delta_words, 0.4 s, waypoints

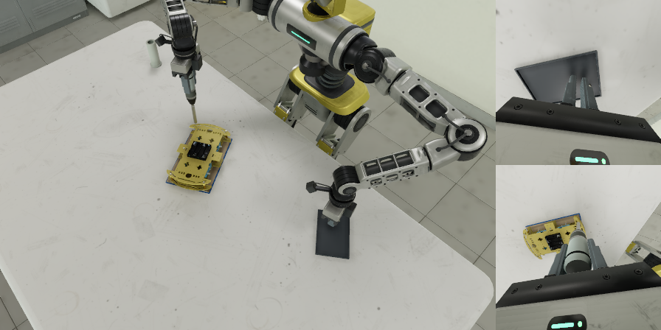R -188 833 929, -1 100 0, 28 0 96, 35. L 243 1039 565, 0 100 0, 56 0 83, 10. Base. Camera 1822, -1 80 60, 100 1 0

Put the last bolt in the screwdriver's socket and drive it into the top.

R up 1 close 10 L right 24 up 15 near 1 tipaway 0 open 1 B500500500
